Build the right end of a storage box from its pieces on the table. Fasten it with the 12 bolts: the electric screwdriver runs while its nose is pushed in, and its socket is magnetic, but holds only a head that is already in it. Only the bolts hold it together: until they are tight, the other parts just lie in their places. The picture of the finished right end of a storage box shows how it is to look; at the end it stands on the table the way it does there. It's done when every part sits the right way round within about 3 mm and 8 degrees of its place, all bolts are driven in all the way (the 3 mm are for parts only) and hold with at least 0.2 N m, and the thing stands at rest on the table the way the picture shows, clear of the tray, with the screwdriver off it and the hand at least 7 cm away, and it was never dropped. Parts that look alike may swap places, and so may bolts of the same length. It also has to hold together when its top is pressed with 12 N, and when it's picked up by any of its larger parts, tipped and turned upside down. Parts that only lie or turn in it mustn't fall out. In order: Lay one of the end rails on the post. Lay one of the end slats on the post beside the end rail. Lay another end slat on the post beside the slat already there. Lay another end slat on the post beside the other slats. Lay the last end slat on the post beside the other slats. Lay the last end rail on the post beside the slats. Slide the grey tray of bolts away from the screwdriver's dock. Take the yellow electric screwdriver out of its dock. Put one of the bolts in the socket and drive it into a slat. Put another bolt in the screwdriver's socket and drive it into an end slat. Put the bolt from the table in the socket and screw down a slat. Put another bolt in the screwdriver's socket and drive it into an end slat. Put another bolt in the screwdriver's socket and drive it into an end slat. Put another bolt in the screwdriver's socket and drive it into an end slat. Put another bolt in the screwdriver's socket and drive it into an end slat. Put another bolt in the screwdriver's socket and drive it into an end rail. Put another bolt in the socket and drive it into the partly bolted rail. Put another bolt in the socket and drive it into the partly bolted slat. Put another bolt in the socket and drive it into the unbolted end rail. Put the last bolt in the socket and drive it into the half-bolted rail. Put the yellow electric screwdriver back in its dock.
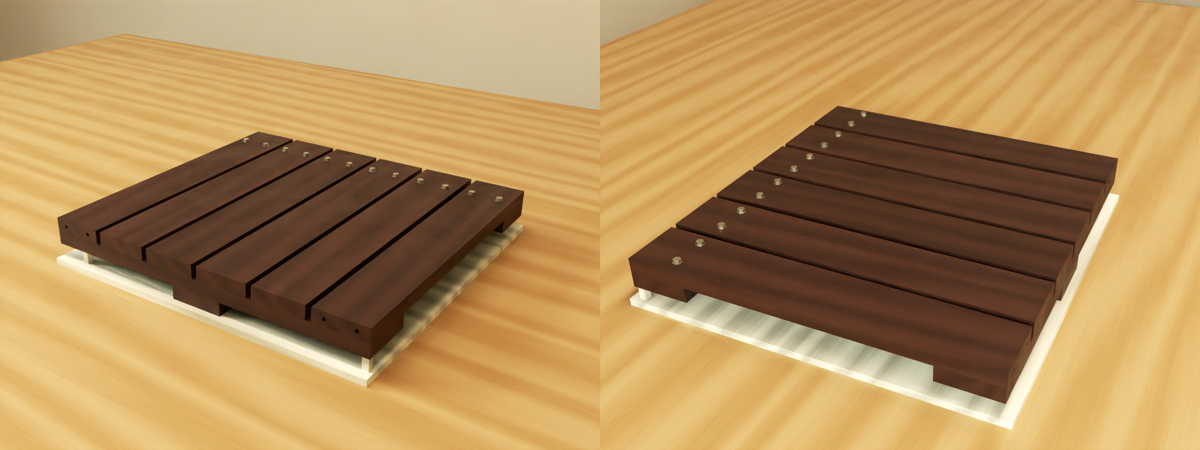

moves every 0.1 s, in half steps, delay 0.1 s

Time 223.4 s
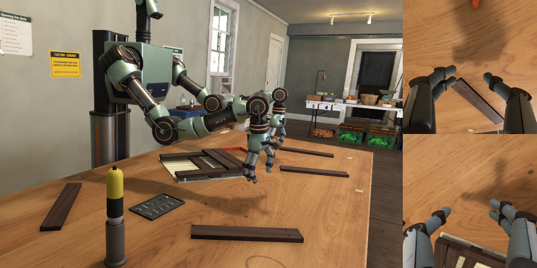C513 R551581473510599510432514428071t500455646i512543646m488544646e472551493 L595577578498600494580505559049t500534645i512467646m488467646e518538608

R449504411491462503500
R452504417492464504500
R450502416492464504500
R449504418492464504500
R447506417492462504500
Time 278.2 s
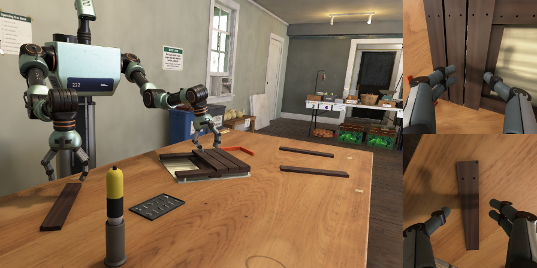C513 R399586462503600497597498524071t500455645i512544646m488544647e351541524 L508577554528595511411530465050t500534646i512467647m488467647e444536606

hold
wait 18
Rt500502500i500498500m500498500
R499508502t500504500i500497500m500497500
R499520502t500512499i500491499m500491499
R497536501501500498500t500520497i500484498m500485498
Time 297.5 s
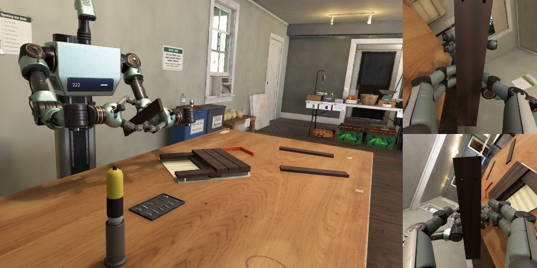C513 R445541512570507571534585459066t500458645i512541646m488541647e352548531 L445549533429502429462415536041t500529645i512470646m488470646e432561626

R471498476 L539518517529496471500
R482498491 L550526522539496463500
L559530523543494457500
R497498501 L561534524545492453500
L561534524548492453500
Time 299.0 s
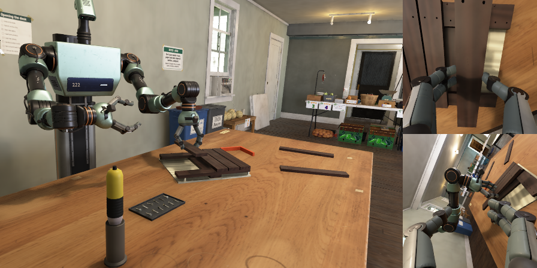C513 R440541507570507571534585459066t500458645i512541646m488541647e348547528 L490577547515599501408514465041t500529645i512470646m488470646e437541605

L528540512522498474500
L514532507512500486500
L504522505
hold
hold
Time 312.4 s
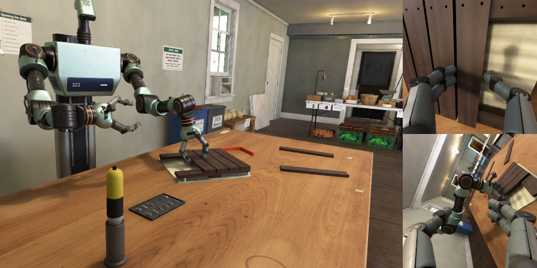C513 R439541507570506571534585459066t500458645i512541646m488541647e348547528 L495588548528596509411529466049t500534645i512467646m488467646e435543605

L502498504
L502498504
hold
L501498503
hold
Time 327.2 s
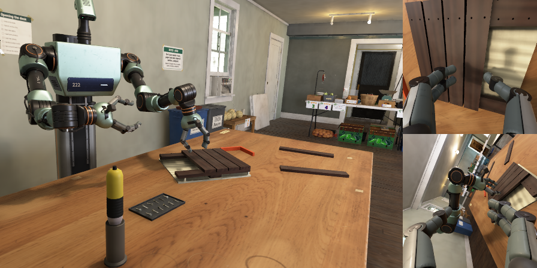C513 R440540507570506571534585459066t500458645i512541646m488541647e350547528 L496577548528596509411529466050t500534645i512467646m488467646e438540604

B531524500
B538529500
B544534500
B549537499
B551539499
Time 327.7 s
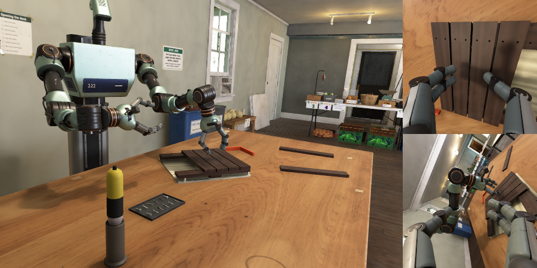C513 R462540503570506571534585459066t500458645i512541646m488541647e372547524 L518577544528596509411529466050t500534645i512467646m488467646e460540600

B555542500
B556543500
B555542500
B554541500
B552540500
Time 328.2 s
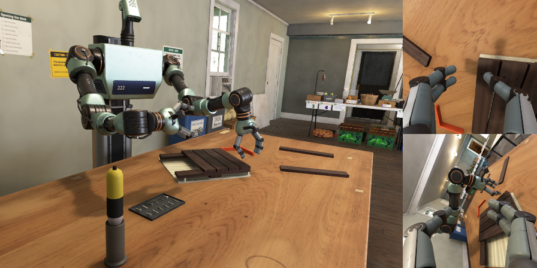C513 R499541497570507571534585459066t500458645i512541646m488541647e407547518 L554577538527596509410529466050t500534645i512467646m488467646e495540594

B548536500
B544534500
B539529500
B532524500
B525519500
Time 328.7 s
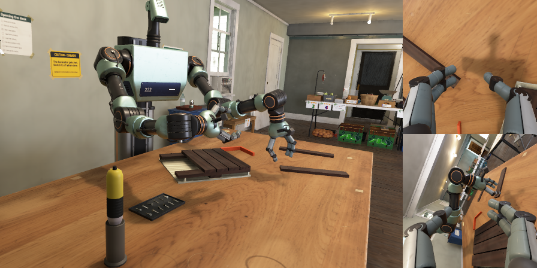C513 R529541492570507571534585459066t500458645i512541646m488541647e437547513 L585577533527596509410529466050t500534645i512467646m488467646e525541589

B516513500
R493496503 B508506500
hold
hold
hold
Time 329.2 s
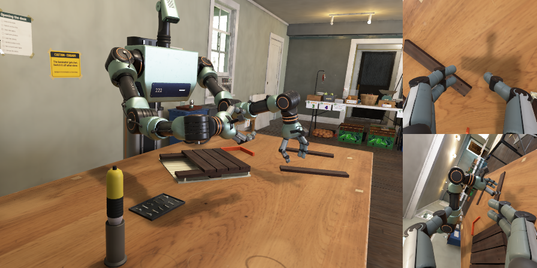C513 R539541490570507571534585459066t500458645i512541646m488541647e447548511 L595577531527596508410529466050t500534645i512467646m488467646e535541587

hold
hold
hold
hold
hold
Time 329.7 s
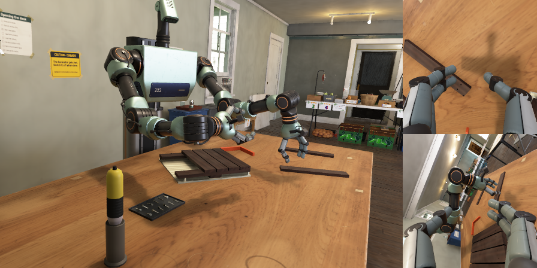C513 R539541490570507571534585459066t500458645i512541646m488541647e447547511 L594577531528596508411529466050t500534645i512467646m488467646e535540587

hold
hold
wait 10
L499498504500498500500
L507500512496490502500
L516502523494476506500t500504500i500495500m500495500
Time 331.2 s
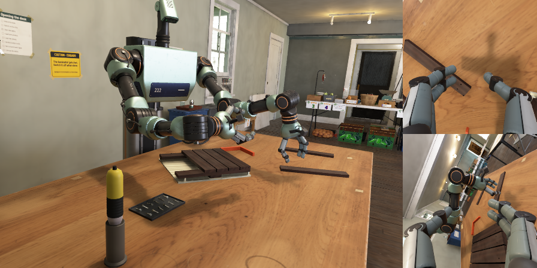C513 R538541490570506571534585459066t500458645i512541646m488541647e447547511 L594577531527596509411529465050t500534645i512467646m488467646e536541587

L530506542489456509500t500511500i500489500m500489500
L542508557485438512500
L548512565483428515500
L546514564484426516500
L546514564487424516500
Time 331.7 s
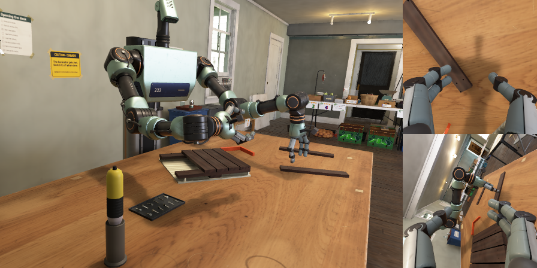C513 R539541490570507571534585459066t500458645i512541646m488541647e447547511 L602579541515599508432516428070t500544645i512458646m488457646e545540594

L544514563487426516500i500499500
L534510549489442512500
L522506532493464507500
L507500514498482503500
hold
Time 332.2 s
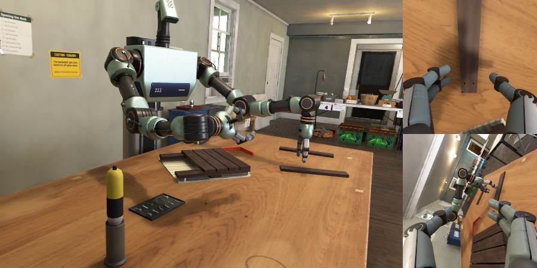C513 R539541490570507571534585459066t500458645i512541646m488541647e447547511 L613582552499600502480502402071t500545645i512456646m488456646e555538604

hold
L497498501
hold
hold
hold
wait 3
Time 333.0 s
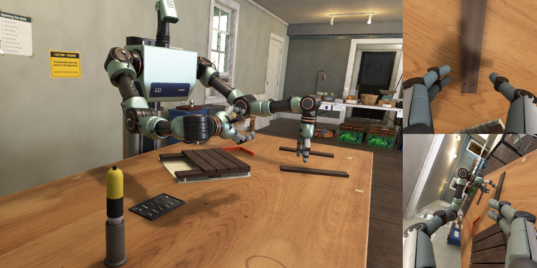C513 R539541490570507571534585459066t500458645i512541646m488541647e447547511 L614582552499600502483502402071t500545645i512456646m488456646e556538604

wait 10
L499504502t500497500i500502500m500502500
L497518501501500498500t500490500i500508500m500508500
L497534501503500499500t500481498i500514499m500514499
L496548499503500499500t500475495i500519497m500519497
L497548501t500504500i500498500m500498500
L497538501501500498500t500512502m500492501
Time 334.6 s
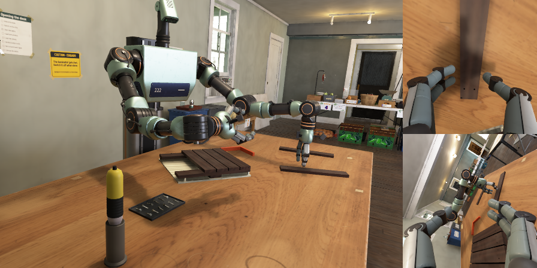C513 R539541490570507571534585459066t500458645i512541646m488541647e447547511 L613589552499600504483504402043t500528644i512468646m488468645e555538603

L499524502
L497514501
L496506502
L496502502
Lt500501500
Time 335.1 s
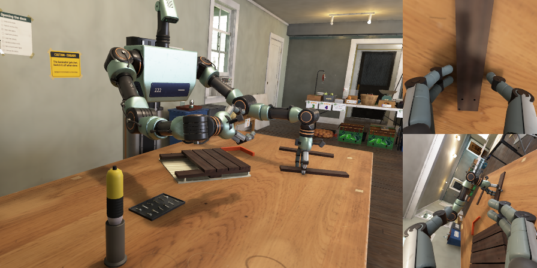C513 R538541490570507571534585459066t500458645i512541646m488541647e447547511 L613596552500600504483504402062t500540646i512461646m488461646e554538603

Lt500496500i500504500m500504500
Lt500488500i500512500m500512500
hold
Lt500488500i500512500m500512500
Lt500499499i500500499m500500499
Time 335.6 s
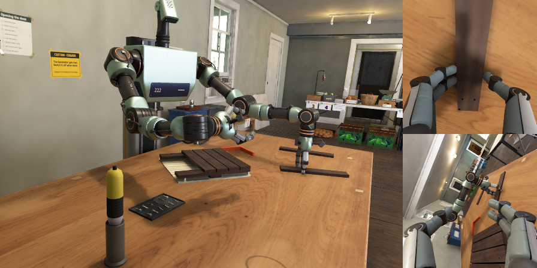C513 R538541490570506571534585459066t500458645i512541646m488541647e447547511 L613596551500600504483504402045t500532646i512470647m488471647e554538603

Lt500491497i500505498m500504498
Lt500482494i500511497m500510497
Lt500478493i500515496m500514496
Lm500514497
Lt500478493i500517496m500517496
Lt500478494
hold
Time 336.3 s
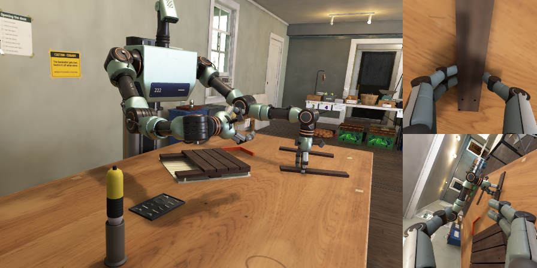C513 R538541490570507571534585459066t500458645i512541646m488541647e447547511 L613596552500600504483504402042t500530645i512472646m488472646e554538603

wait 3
L498496503
L498484503
L499470502
L497452501
L497446501
L497452501
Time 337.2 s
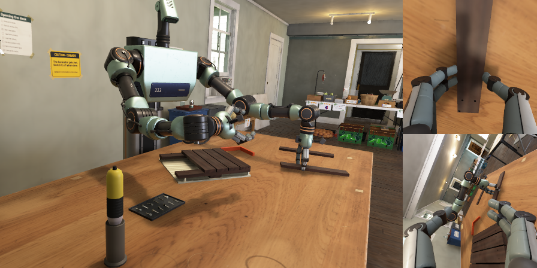C513 R539541490570507571534585459066t500458645i512541646m488541647e447547511 L613590552500600505483504402041t500530645i512471646m488471646e555538603

L499466502
L499480502
hold
hold
hold
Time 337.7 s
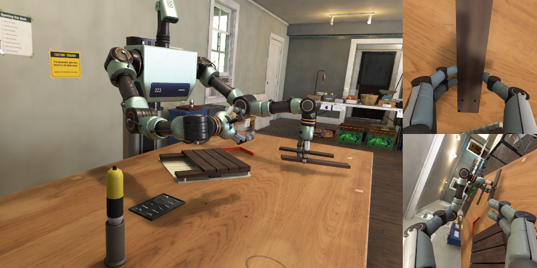C513 R539541490570507571534585459066t500458645i512541646m488541647e447547511 L613584552500600505483505402041t500530645i512471646m488471646e555537603

hold
hold
hold
hold
hold
Li500518495
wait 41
R498496503496500495500 L493494500497504501500
R496490507486500486500 L483486493491514503500
R492484512471500471500t500497500i500503500m500503500 L471476486483530508500
R488476518453500455500 L455466477473546511500
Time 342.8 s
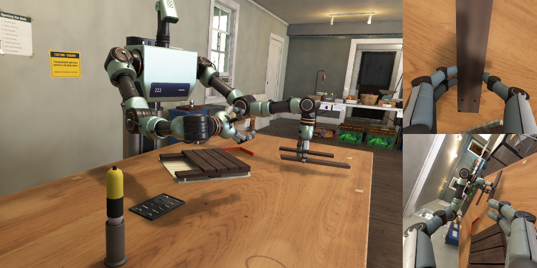C513 R538540491570507571540579453066t500458645i512541646m488541647e446548512 L611583551498600500476500403041t500530645i512471646m488471646e555539605

R483470525440500438500 L443456470464560514500
R481464526434500432500 L435452464456568512500
R481464526433500431500 L432452457450570510500
R483464525432500433500 L434456458450568507500
R487468523439500440500 L434456458448564506500
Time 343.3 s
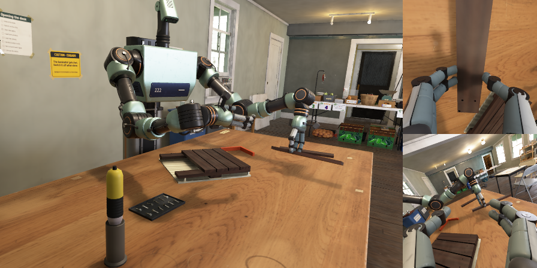C513 R535533496574505567565520427071t500455645i512543646m488543647e443553515 L598572545482595474433469432041t500530645i512471646m488471646e553545610

R491476518458500455500 L434454458443562503500
R493484510474498473500 L431452459439560498500
R494492506487498487500 L431452459437556497500
R496496502 L433456460436550496500
L434456458432548493500
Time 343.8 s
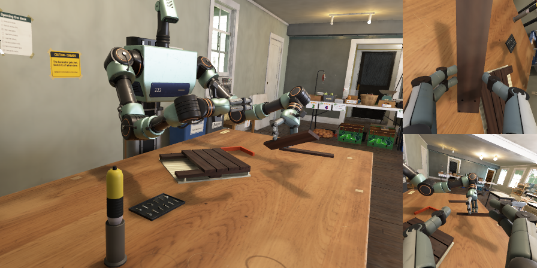C513 R533529500575503566564470429071t500455645i512543646m488543647e441555516 L580561535457570444413451506041t500530645i512471646m488471646e551550614

L435456457429546491500
L435456457429540491500
L436458460429532491500
L431456459426528489500
L430458458424524488500
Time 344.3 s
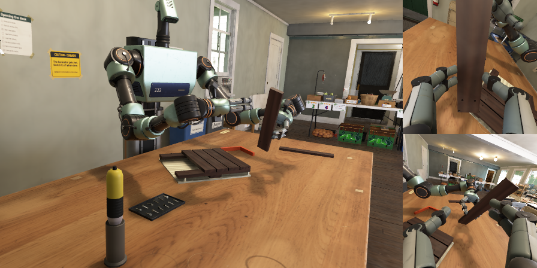C513 R533529500575503566564471429071t500455645i512543646m488543647e441555516 L566553524439537430421477557041t500530645i512471646m488471646e546553612

L432460457426518489500
L441464463438512492500
L454472472451508494500
L472482484469504496500t500479494
L487490494
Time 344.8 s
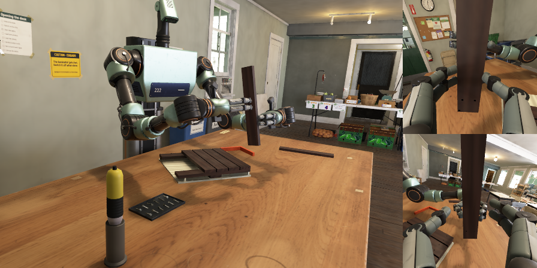C513 R532529500575503566564471429071t500455645i512543646m488543647e441555516 L550545512430497429431525568041t500530645i512471646m488471646e536557606

L494496501496500499500
hold
hold
hold
hold
B498503500
